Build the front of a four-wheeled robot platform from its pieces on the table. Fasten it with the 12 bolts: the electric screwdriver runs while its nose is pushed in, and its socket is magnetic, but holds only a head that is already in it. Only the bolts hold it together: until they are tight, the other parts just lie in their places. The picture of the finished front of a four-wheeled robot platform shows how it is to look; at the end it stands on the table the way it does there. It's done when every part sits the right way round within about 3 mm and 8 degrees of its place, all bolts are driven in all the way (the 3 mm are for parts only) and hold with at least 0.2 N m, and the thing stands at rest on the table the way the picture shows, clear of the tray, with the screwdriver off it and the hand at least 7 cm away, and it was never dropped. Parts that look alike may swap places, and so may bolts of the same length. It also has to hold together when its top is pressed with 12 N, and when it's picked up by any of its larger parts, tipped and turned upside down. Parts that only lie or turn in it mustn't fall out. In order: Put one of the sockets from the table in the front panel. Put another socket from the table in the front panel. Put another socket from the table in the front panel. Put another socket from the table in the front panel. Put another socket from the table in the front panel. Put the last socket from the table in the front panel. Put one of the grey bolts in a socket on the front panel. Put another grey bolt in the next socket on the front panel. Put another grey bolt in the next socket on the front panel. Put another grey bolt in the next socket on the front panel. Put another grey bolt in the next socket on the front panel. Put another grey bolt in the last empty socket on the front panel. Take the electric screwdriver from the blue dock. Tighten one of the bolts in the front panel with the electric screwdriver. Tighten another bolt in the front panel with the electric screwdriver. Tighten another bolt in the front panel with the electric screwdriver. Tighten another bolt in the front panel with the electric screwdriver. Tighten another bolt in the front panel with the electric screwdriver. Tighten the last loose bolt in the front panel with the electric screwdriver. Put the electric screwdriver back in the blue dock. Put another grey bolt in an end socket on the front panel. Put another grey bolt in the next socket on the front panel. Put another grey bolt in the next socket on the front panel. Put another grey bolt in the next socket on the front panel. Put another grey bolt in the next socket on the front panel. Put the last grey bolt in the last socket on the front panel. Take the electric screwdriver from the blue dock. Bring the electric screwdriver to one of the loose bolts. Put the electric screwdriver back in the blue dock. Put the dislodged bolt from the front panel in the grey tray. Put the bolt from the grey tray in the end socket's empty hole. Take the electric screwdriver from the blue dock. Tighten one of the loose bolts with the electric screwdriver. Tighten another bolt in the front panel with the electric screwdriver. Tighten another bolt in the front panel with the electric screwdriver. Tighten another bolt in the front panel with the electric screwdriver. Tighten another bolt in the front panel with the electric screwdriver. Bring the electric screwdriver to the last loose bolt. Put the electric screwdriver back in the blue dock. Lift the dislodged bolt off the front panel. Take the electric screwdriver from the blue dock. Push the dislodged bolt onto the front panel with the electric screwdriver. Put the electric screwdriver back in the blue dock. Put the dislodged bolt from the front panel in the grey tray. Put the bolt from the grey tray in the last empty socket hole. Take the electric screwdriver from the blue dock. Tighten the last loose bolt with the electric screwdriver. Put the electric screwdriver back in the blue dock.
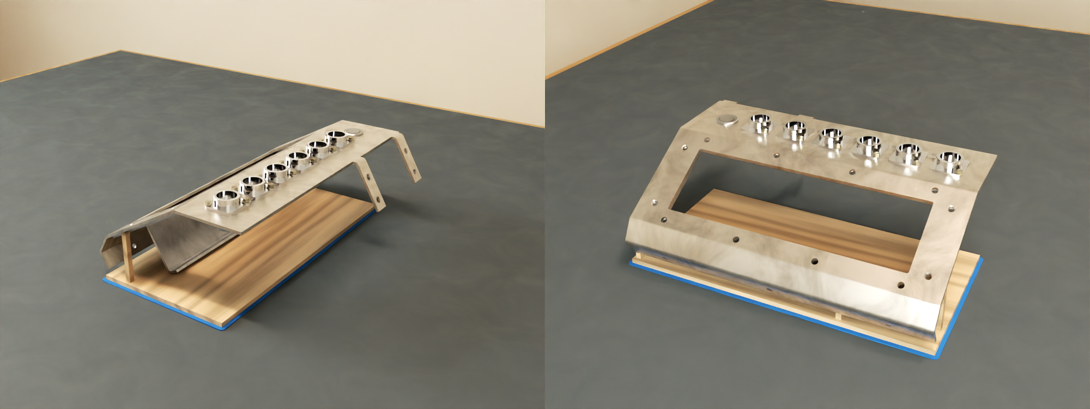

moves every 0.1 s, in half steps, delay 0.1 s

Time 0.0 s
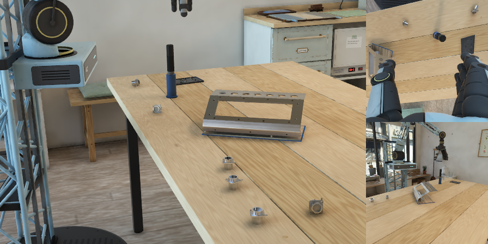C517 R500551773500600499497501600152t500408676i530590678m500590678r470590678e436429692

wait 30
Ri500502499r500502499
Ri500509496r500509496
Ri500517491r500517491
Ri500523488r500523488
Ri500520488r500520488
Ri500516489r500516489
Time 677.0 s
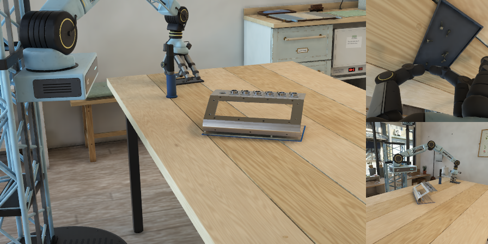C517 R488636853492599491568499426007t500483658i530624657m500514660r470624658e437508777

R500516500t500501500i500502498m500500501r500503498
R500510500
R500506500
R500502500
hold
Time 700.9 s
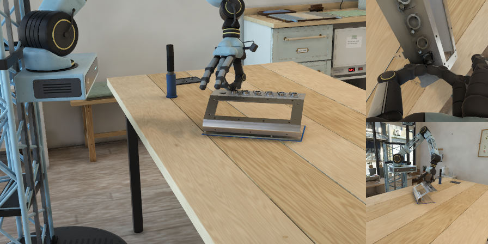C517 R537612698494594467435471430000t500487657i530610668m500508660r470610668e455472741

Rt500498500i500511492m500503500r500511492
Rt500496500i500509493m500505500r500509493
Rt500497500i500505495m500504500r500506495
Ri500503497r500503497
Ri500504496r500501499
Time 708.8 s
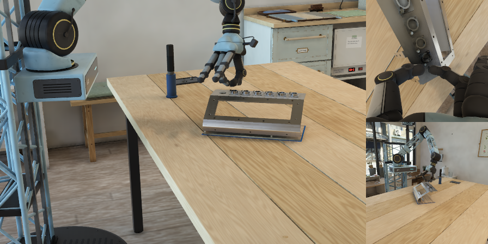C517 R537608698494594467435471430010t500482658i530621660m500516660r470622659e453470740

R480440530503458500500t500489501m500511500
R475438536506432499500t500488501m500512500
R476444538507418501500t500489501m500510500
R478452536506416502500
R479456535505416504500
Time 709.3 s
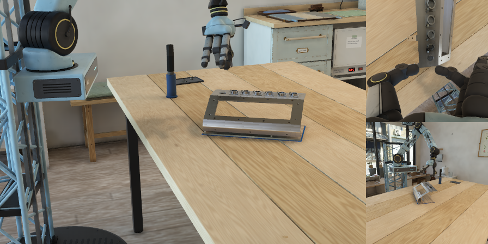C517 R532594706508595471472474408038t500469658i530621660m500530660r470622659e438454729

R479458532506416505500t500498500
R481462526506418505500t500499499
R485466524506420505500
R484468526505424507500
R485470524502426507500
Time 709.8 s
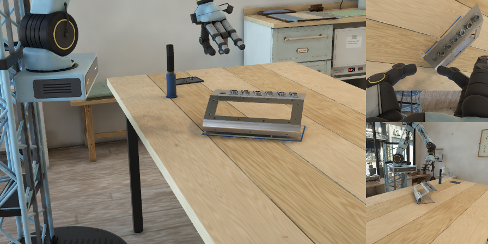C517 R527583715521597488547479414045t500464658i530621660m500533660r470622659e427440706

R486474523502428507500
R486476523502430507500
R485478524502430507500
R485480527501428508500
R486482530499426507500
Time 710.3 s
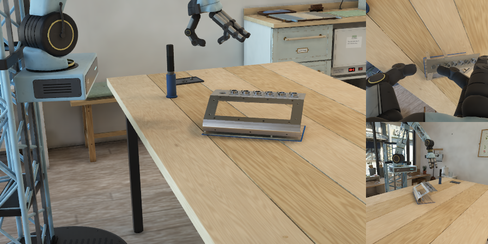C517 R523576722518598503592484464046t500464658i530621660m500533660r470622659e425435692

R486484532498424506500
R482484534498422506500
R482488537496418507500
R482490540495416506500
R481492541493416505500
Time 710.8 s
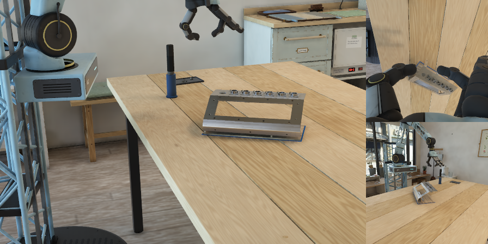C517 R518572731508599509593489536046t500464658i530621660m500533660r470622659e426435688

R480492543493416502500
R476498545493416502500
R473500548494416501500
R470502551494416501500e506506518
R469500555493416499500
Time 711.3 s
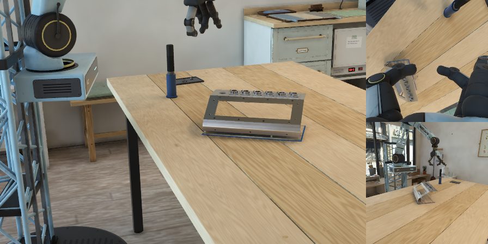C517 R512570743499600505539495592046t500464658i530621660m500533660r470622659e429436690

R465502567494418498500
R463504576495424496500
R458510582497452497500
R454516586
R452522588
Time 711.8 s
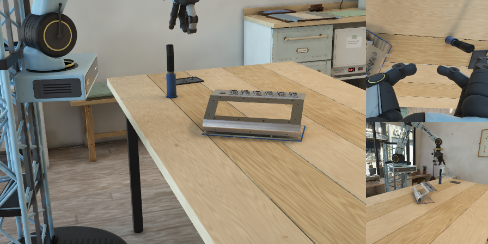C517 R502572761500600499471501596046t500464658i530621660m500533660r470622659e431438697

R451528587
R452528585
R457526579
R470520558
R480514536
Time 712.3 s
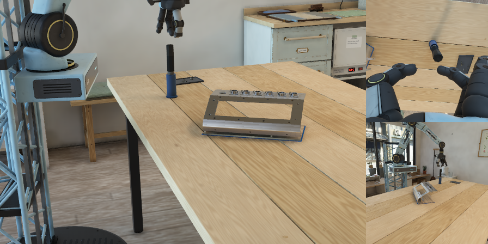C517 R490578784500600499471501596046t500464658i530621660m500533660r470622659e433443708

R492506516
hold
hold
hold
hold
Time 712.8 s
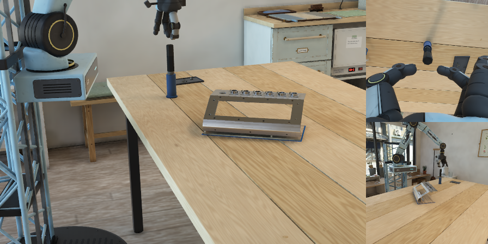C517 R487580789500600499471501596046t500464658i530621660m500533660r470622659e434444711

hold
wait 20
R497504500500504500500
R492516501500516500500
R490530502500524500500e495506519
R494546501500520500500
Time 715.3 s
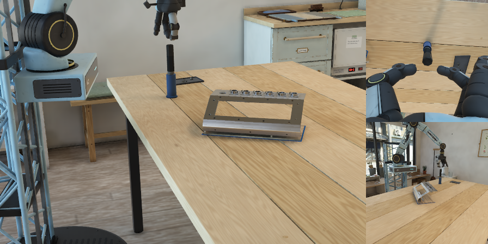C517 R486582789500600499476500597046t500464658i530621660m500533660r470622659e434444712

R500558500500512500500
R501562498
R498562499
R497560500
R500558500
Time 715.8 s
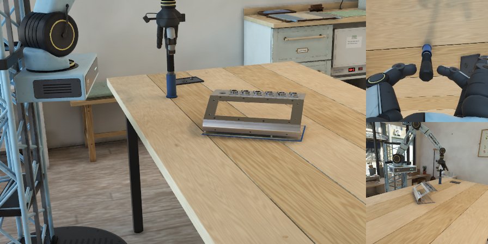C517 R485597789499600499487501599046t500464658i530621660m500533660r470622659e438449720

R500554500
R500544500501500498500
R498532499
R500518497
R500508497
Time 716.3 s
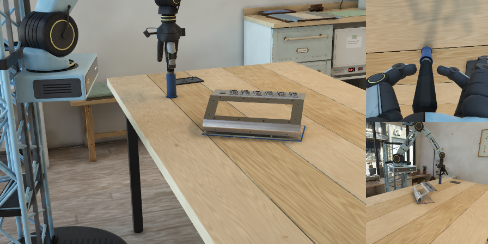C517 R485610789500600499486501599046t500464658i530621660m500533660r470622659e442454726

R500502500
hold
hold
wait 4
R501502498
R501504498
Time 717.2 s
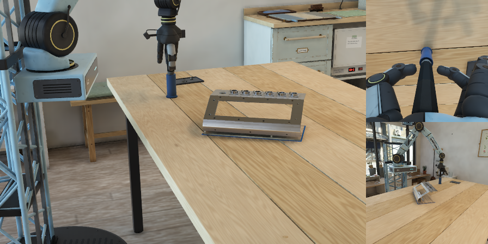C517 R485611789500600500486500599046t500464658i530621660m500533660r470622659e443455726

R500508500
R500508500
R500506500
R500506500
R500506500
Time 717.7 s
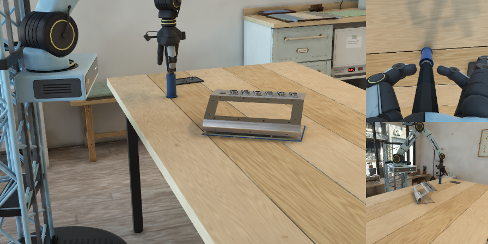C517 R486613789500600500486500599046t500464658i530621660m500533660r470622659e443455727

R500508500
R500508500
R500498500
hold
hold
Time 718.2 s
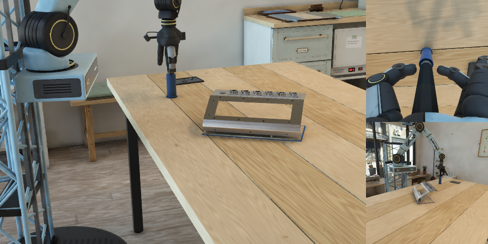C517 R486613789500600500486500599046t500464658i530621660m500533660r470622659e444456727

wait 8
R500504500
Rt500502500i500504496m500497500r500503497
Rt500504500m500495500
Rm500495500
Rt500504500i500504496m500495500r500503497
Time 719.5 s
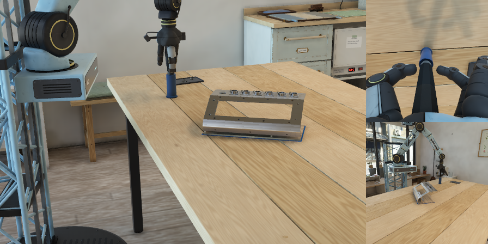C517 R486614789500600500486500599042t500465658i530621661m500531660r470622660e444456727

Rt500505500m500495500
Rt500505500m500495500
Rm500495500
Rt500503500m500495500
Rt500503500m500495500
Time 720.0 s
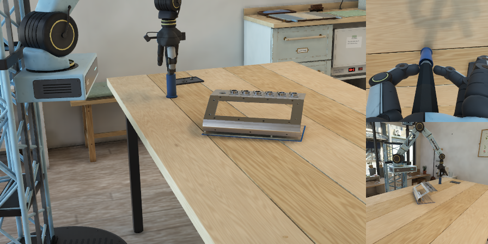C517 R486614789500600500486500599029t500471658i530620661m500524660r470621660e444456727

Rt500499500m500495500
Rt500501499m500497499
Rt500505497i500502498m500490495r500501499
Rt500511495i500498501m500484491r500497502
Rt500512494i500495504m500481489r500493505
Rt500513494i500494505m500480489r500493505
